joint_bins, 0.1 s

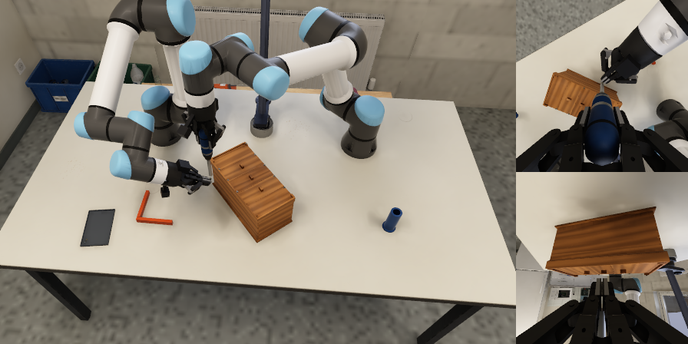R joints -5 4 111 83 47 47, 462 -159 215, -32 72 -62, -91 -42 -1, 2. L joints 44 25 52 78 90 18, 450 -134 400, 1 -1 -100, -43 -90 0, 34. Camera 1195 72 1197, -62 -5 -78, -8 100 0

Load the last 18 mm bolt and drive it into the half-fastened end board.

128 128 128 128 128 128 0 128 128 130 130 128 130 72
